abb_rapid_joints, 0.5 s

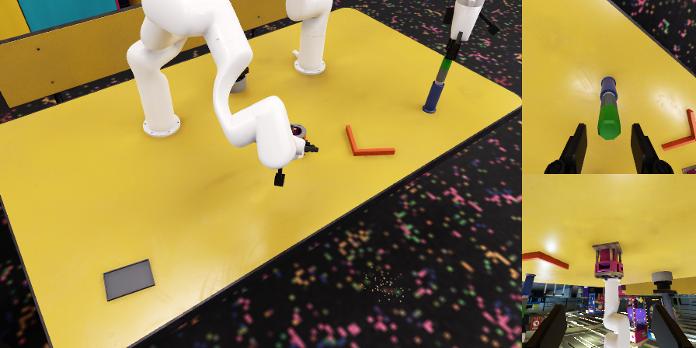R joints 23 34 -23 95 48 97 34, 502 -131 907, -54 59 -60, -74 -67 0, 89. L joints 3 5 -25 110 3 66 13, 525 506 1003, 1 0 -100, 58 -81 1, 50. Camera 1148 -681 1674, -56 40 -73, 57 82 1
T_ROB_R: MoveAbsJ [23.5,33.7,-23.1,95.0,48.5,97.2,34.0], vmax, fine, tool0;
T_ROB_R: g_MoveTo 88.7;
T_ROB_L: MoveAbsJ [2.7,4.6,-24.6,109.5,2.7,65.6,12.9], vmax, fine, tool0;
T_ROB_L: g_MoveTo 50.1;

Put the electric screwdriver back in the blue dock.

T_ROB_L: MoveAbsJ [2.7,3.8,-24.5,106.6,2.3,69.5,13.2], vmax, fine, tool0;
